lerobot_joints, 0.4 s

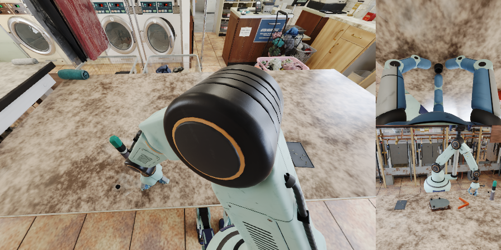R joints -54 27 117 -18 31 117, 229 351 1, -1 -1 -100, 66 -75 0, 32, tips 0 -24 133, 21 12 133, -20 12 133. Torso joints 155. Base. Camera 57 207 639, 62 -3 -78, -4 -100 0
{"j1.pos": -53.6, "j2.pos": 26.5, "j3.pos": 116.9, "j4.pos": -17.7, "j5.pos": 31.1, "j6.pos": 116.8, "grip.pos": 22, "thumb_x.pos": 0.0, "thumb_y.pos": -24.4, "thumb_z.pos": 132.6, "index_x.pos": 20.6, "index_y.pos": 11.8, "index_z.pos": 132.7, "middle_x.pos": -20.3, "middle_y.pos": 12.1, "middle_z.pos": 132.6, "t1.pos": 155.0, "forward.pos": 0.0, "left.pos": 0.0, "turn_left.pos": 0.0}

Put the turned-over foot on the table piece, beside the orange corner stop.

{"j1.pos": -53.6, "j2.pos": 26.8, "j3.pos": 116.9, "j4.pos": -17.8, "j5.pos": 30.8, "j6.pos": 116.9, "grip.pos": 23, "thumb_x.pos": 0.0, "thumb_y.pos": -24.3, "thumb_z.pos": 132.6, "index_x.pos": 21.0, "index_y.pos": 12.1, "index_z.pos": 133.3, "middle_x.pos": -20.8, "middle_y.pos": 12.0, "middle_z.pos": 133.1, "t1.pos": 155.0, "forward.pos": 0.0, "left.pos": -0.2, "turn_left.pos": 0.0}
